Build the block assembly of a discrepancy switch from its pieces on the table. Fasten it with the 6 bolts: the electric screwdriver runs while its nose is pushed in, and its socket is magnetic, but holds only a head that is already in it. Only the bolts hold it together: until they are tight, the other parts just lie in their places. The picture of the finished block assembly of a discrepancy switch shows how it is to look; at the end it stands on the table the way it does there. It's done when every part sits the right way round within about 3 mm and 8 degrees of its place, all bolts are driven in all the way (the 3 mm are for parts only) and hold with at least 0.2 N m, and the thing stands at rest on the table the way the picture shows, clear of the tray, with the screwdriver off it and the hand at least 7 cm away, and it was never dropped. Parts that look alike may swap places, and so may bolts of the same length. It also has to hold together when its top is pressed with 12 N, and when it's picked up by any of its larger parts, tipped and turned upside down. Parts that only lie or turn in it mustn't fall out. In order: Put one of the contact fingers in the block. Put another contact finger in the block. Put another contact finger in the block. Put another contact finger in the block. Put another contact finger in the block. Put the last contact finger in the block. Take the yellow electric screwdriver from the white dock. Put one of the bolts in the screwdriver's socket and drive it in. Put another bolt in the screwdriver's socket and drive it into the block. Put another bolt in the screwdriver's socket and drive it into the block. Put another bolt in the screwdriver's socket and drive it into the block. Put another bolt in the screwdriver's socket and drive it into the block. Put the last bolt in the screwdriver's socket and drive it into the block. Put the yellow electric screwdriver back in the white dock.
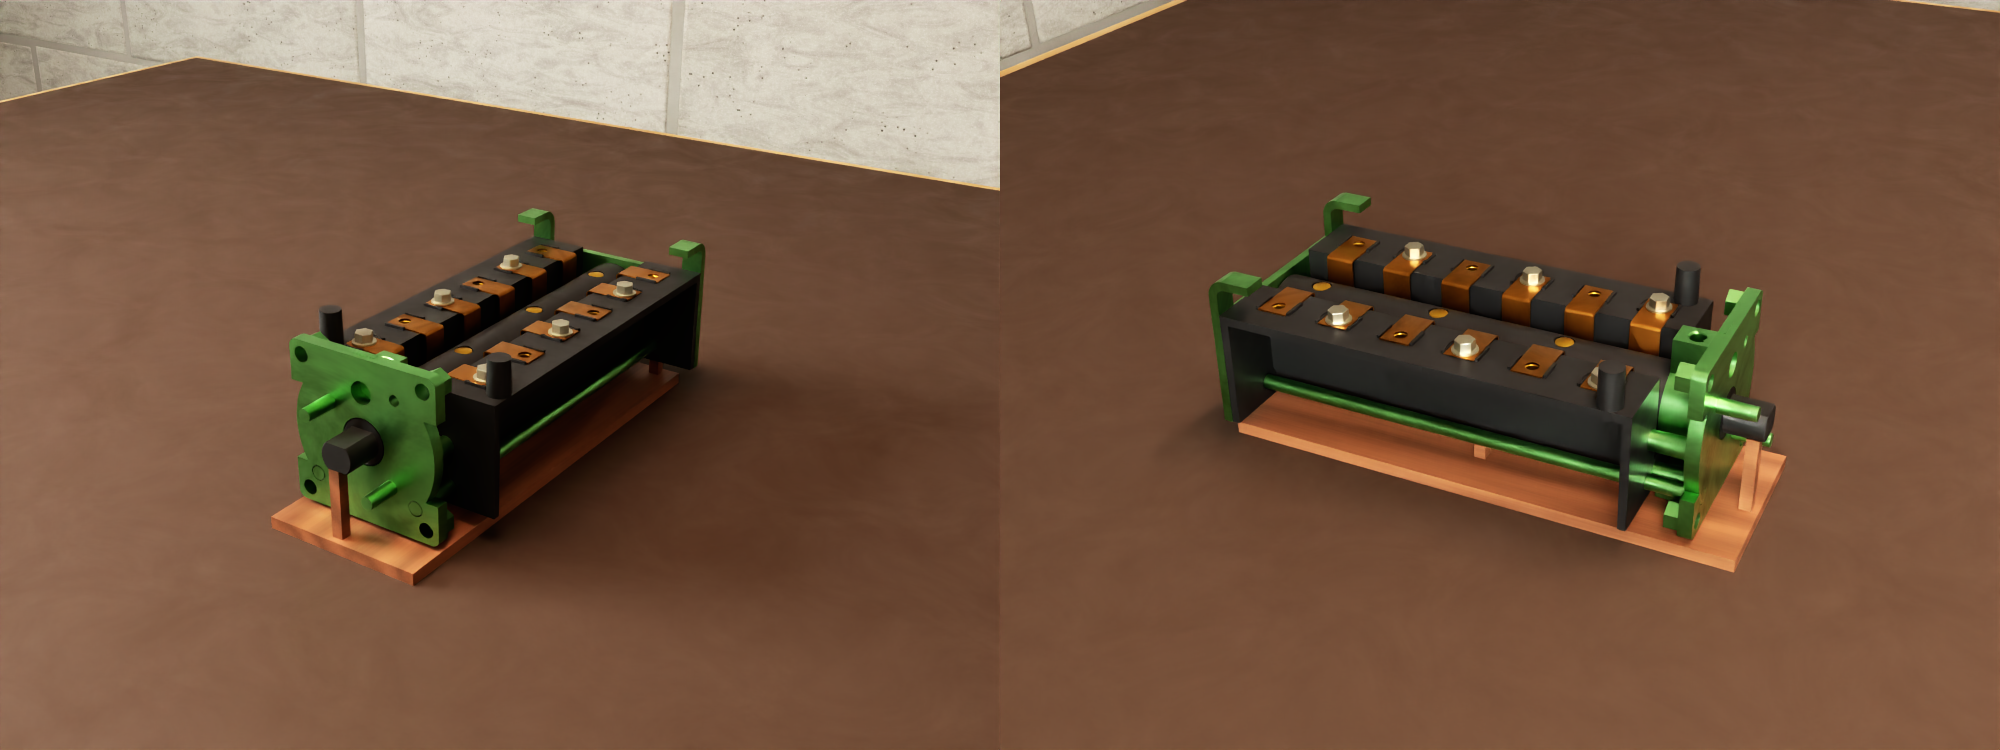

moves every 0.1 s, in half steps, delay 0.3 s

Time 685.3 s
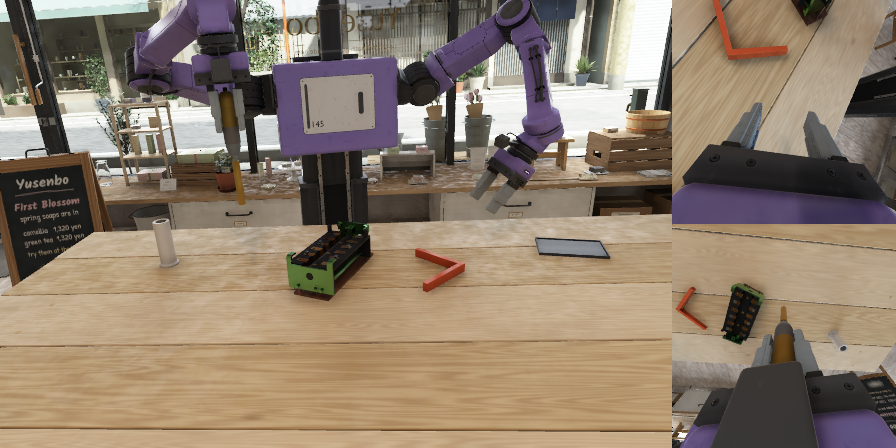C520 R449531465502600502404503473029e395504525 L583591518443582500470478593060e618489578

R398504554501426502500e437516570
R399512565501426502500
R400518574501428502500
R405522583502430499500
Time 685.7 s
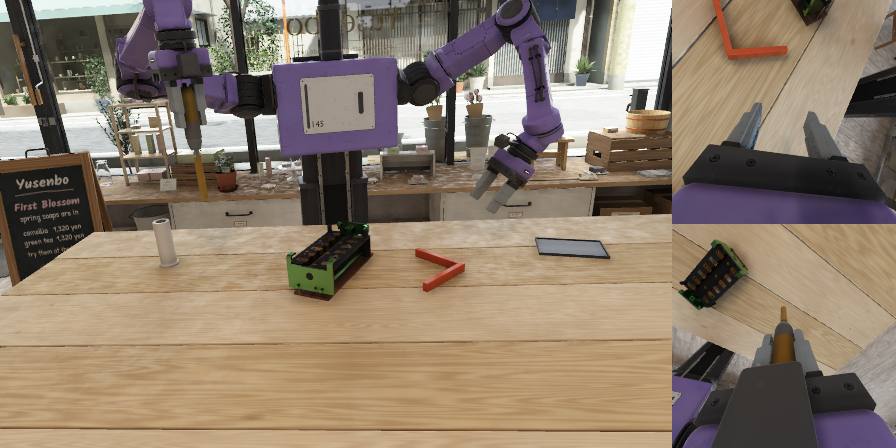C520 R431529469501600502427502432029e385507533 L583591518443582501470478593060e618489578

R413526587502434499500
R419532593503438500500
R427538594501442502500
R431542596501448502500
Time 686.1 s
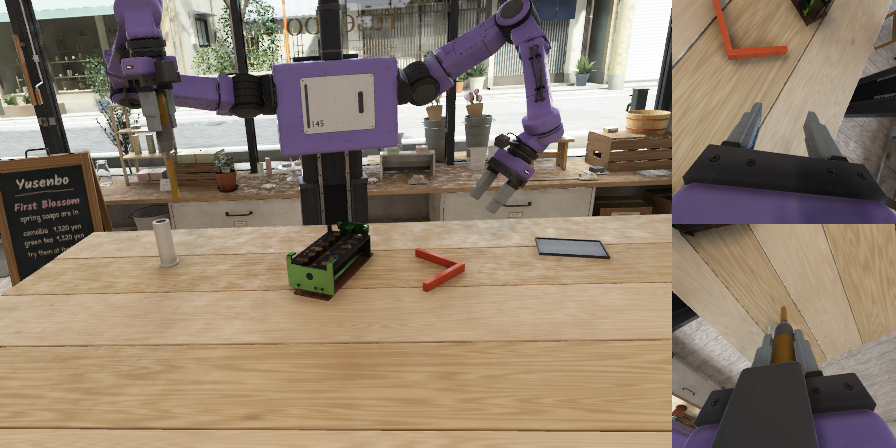C520 R414531482500600501463501407029e373514548 L583591518443582500470478593060e618489578

R441544589500454500500
R450544581501462502500e488538597
R464540563503472500500
R475534548503480500500e501514566
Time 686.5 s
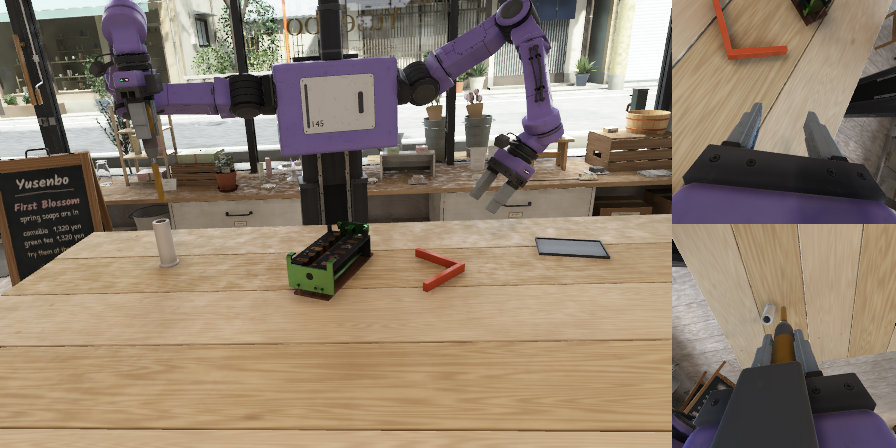C520 R400538499500600501499501400029e366524565 L583591518443582500470478593060e618489578

R486528532502488499500 Le498500501
R492522520500492500500e502506533
R497518512
R498506504
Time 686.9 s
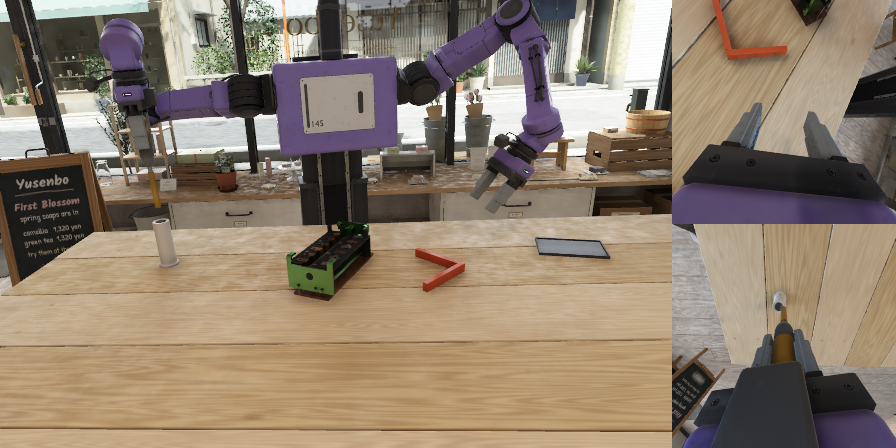C520 R393545511500600501519501402029e365530580 L583591518443582500470478593060e618489578

hold
hold
hold
hold
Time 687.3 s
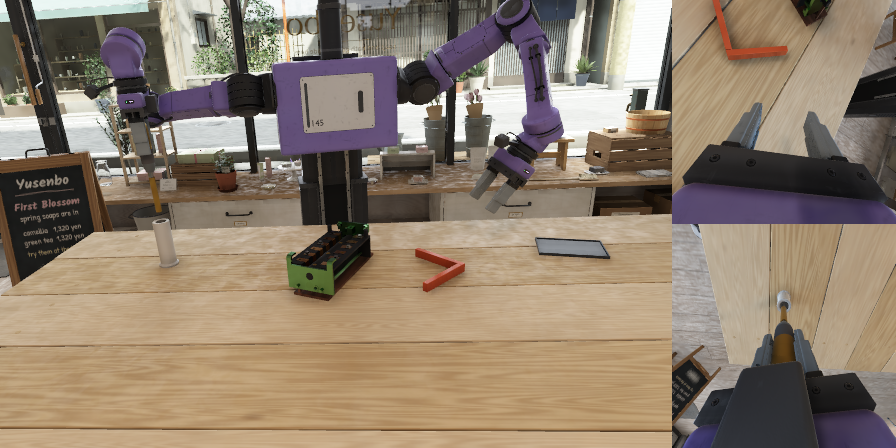C520 R391548514500600501522501402029e365531585 L583591518443582500470478593060e618488578

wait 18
R500502500
R500510500
R499520498e501502509
R500524500 Le500502503
R500526500e501502512
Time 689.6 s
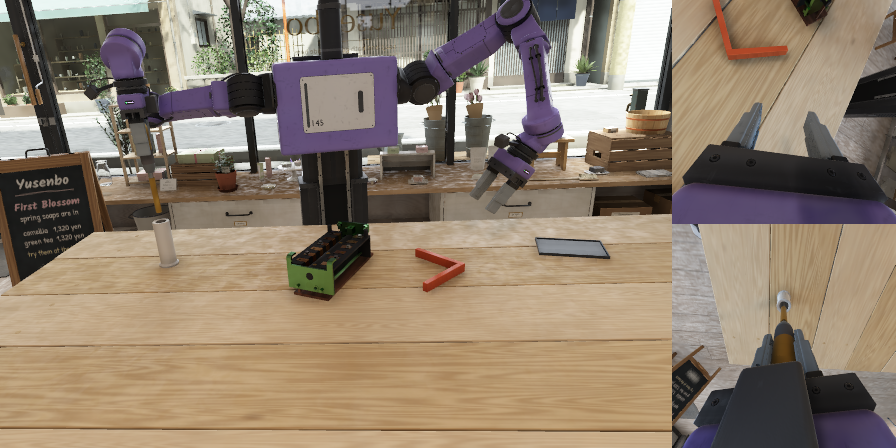C520 R391549514500600501522501402029e365531585 L583591518443582500470478593060e618489578

R501526502
R500530500
R501540502
R500550500
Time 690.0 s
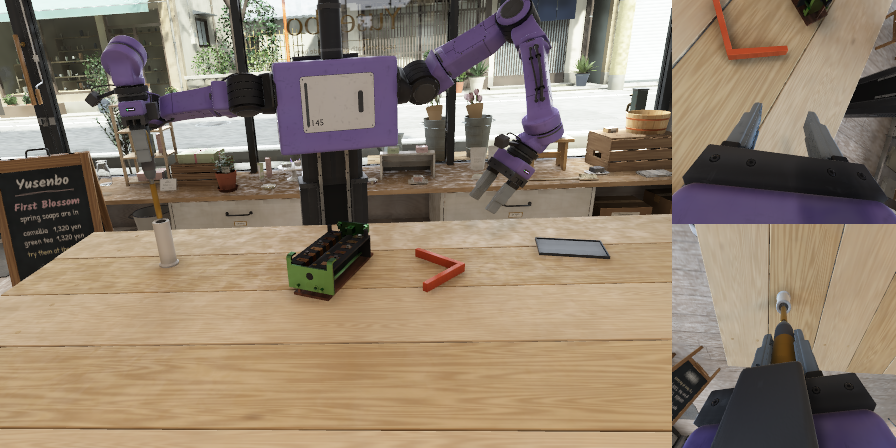C520 R391553513500600501522501402029e365533586 L583592518443582500470478593060e618489578

R501556502
R500558500
R501558502
R501556502
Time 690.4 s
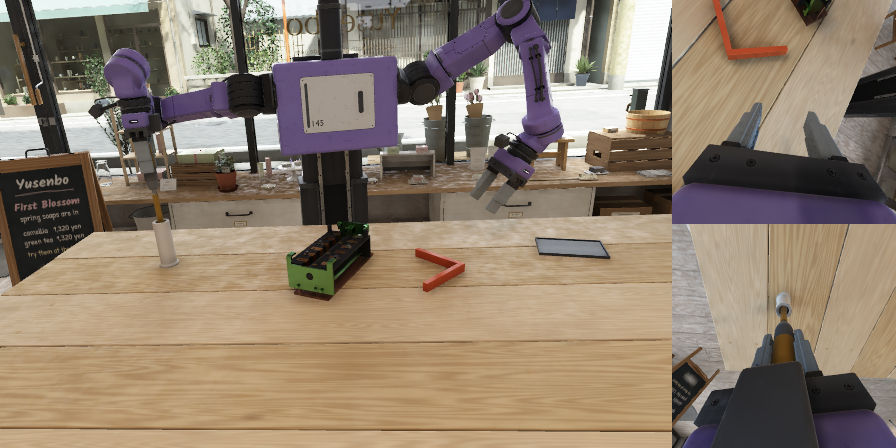C520 R391560513500600501522502402029e366535588 L583591518443582500470478593060e618489578

R501550502
R500542500
R500532500
R500522500
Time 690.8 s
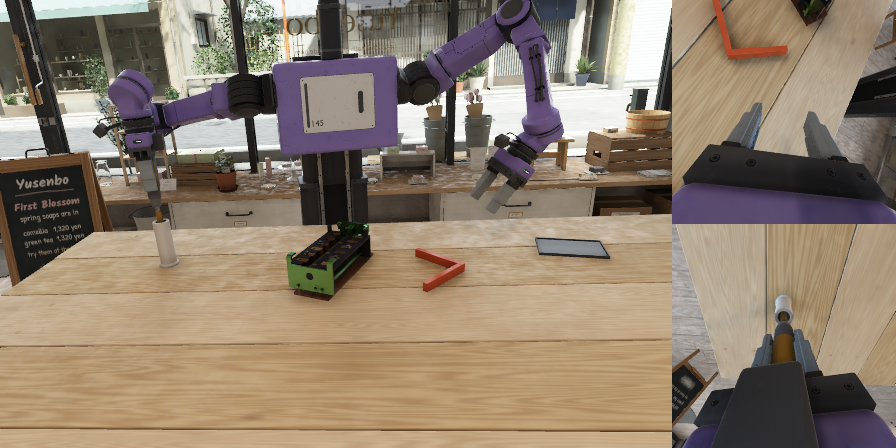C520 R391570513500600501522501402029e367540591 L583591518443582500470478593060e618489578

R501516502
R501508502
hold
R500500500
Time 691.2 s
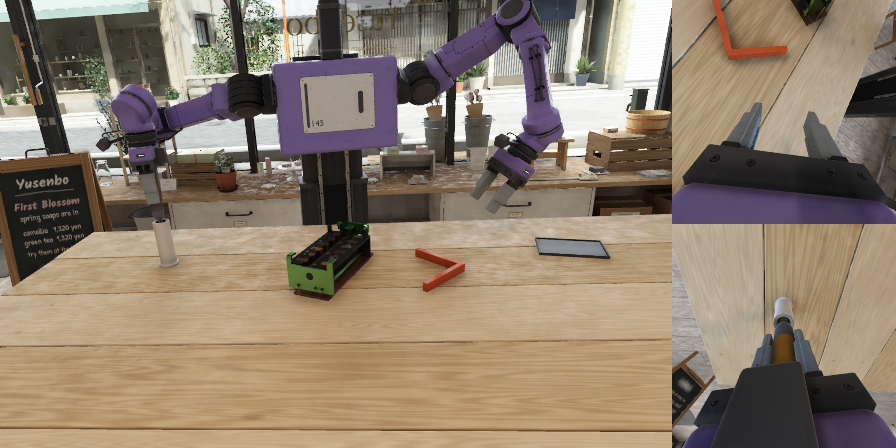C520 R391577513500600501522501402029e368542592 L583591518443582500470478593060e618489578

hold
hold
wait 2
R500500500
R500504500
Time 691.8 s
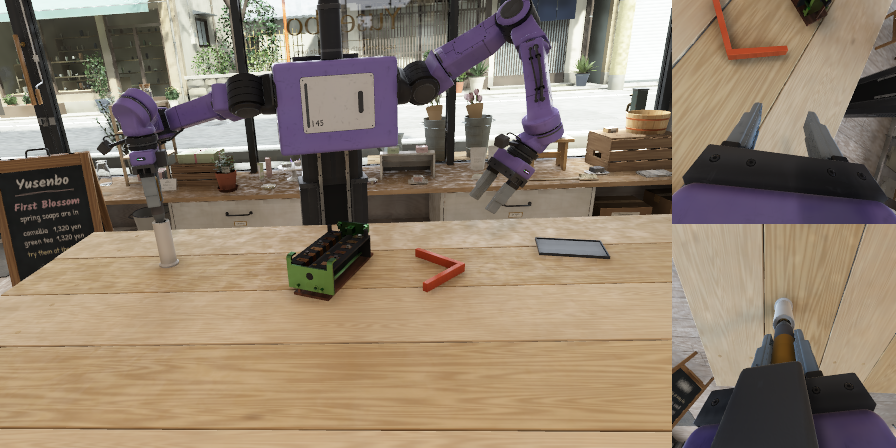C520 R391579513500600501522501402029e368543593 L583591518443582500470478593060e618489578

R500508500
R500508500
R500506500
R500506500
R500496500
hold
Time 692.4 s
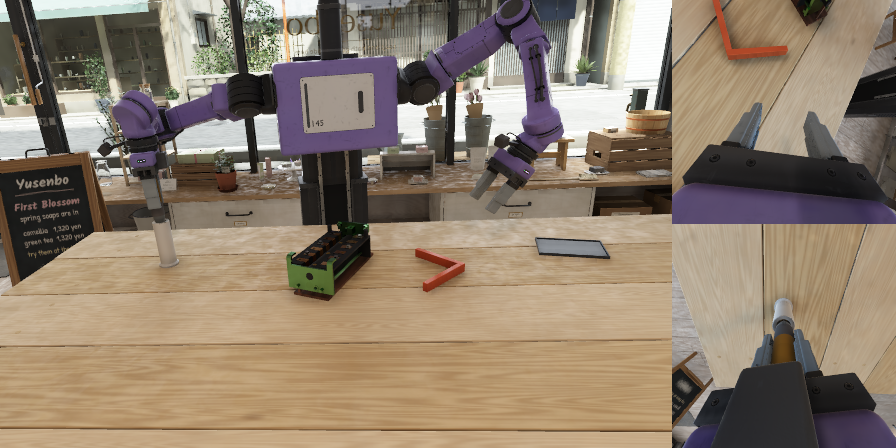C520 R391580513500600501522501402029e368543593 L583591518443582500470478593060e618489578

hold
hold
hold
hold
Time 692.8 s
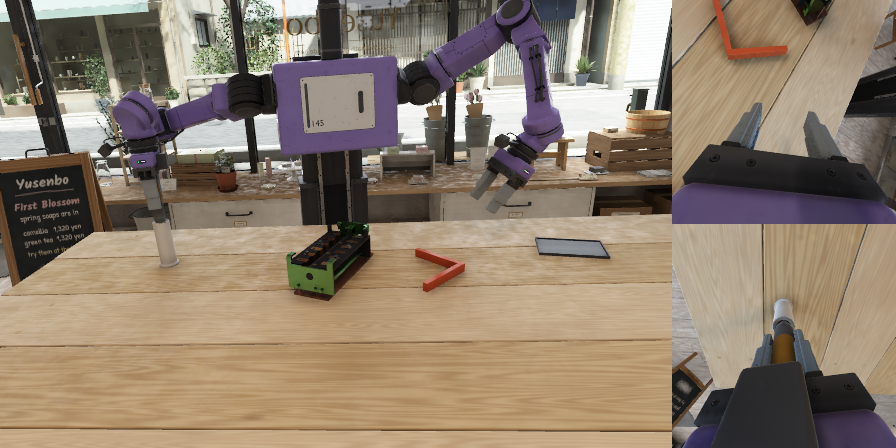C520 R391580513500600501522501402029e368543593 L583591518443582500470478593060e618489578

hold
hold
R500500500500500500531
hold
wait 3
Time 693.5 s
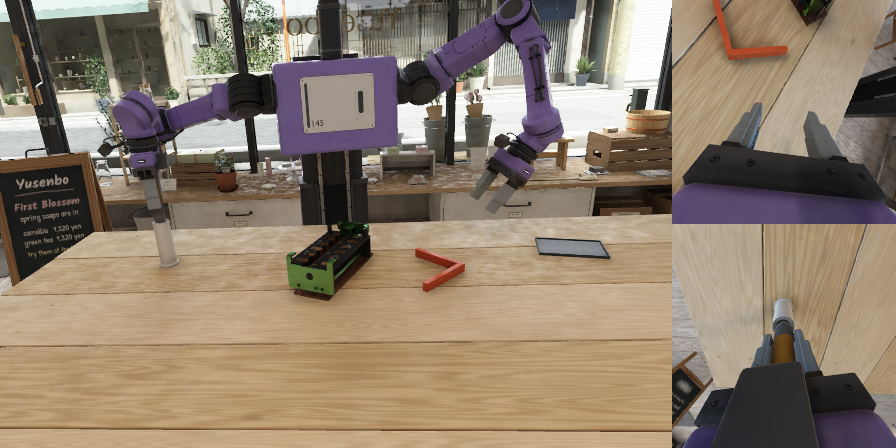C520 R391580513500600501522501402029e368543593 L583591518443582500470478593060e618489578

R500486500
R500468500
R500440500
R501418502
R500404500
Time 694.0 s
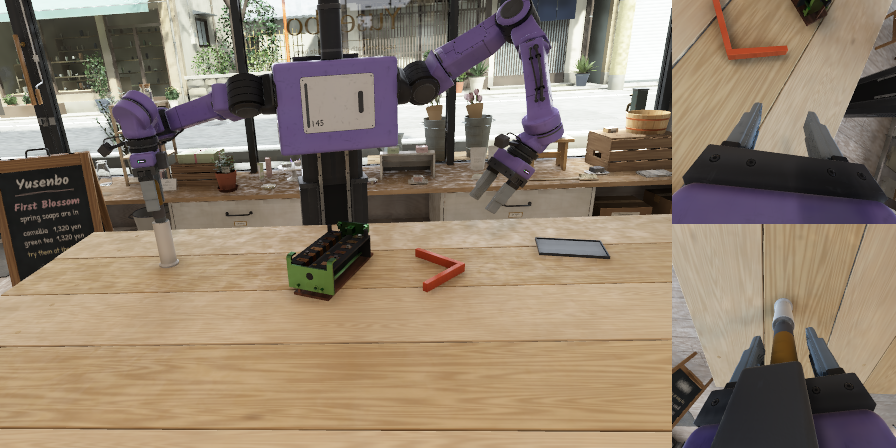C520 R391580513500600501522501402060e368543593 L583591518443582500470478593060e618489578

R500400500
R499412498
R499430498
R499456498
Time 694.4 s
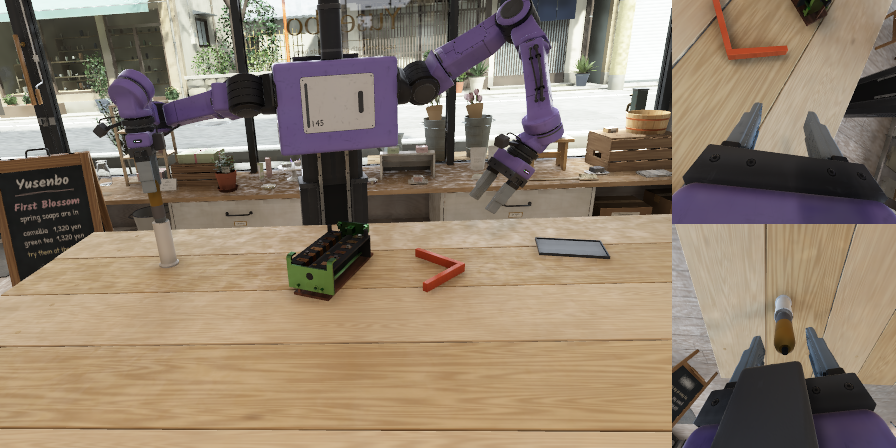C520 R391567514500600501522501402060e367538590 L583591518443582500470478593060e618489578

hold
R500494500
hold
hold
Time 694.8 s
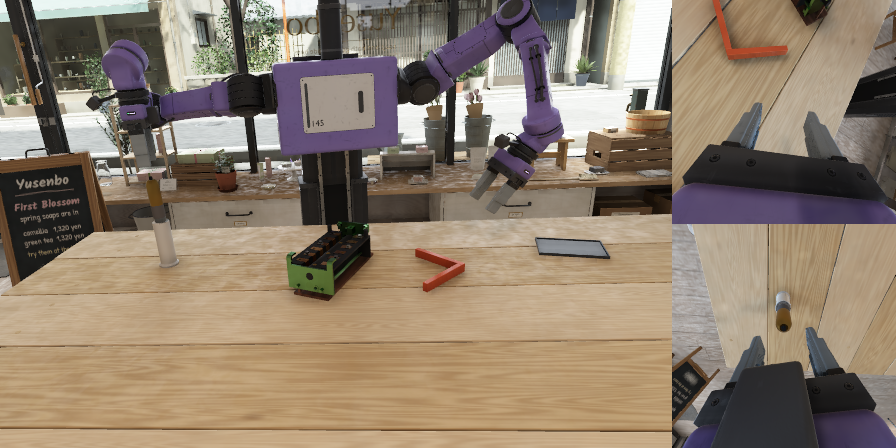C520 R391553513500600501522501402060e365532587 L583591518443582500470478593060e618489578

hold
hold
hold
hold
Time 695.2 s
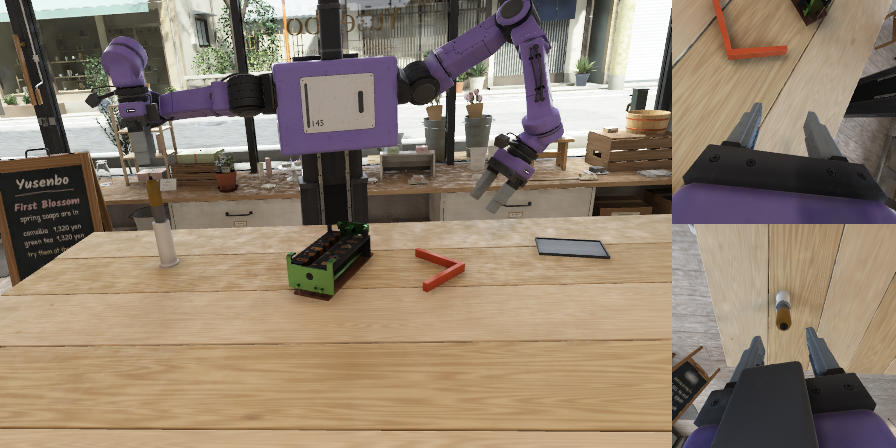C520 R391553513500600501522501402060e365531587 L583591518443582500470478593060e618489578

hold
hold
hold
hold
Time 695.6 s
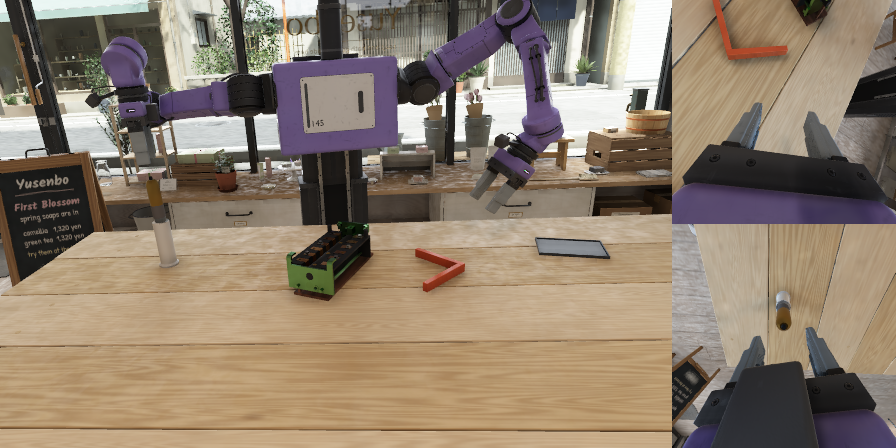C520 R391553513500600501522501402060e365531587 L583591518443582500470478593060e618489578

done
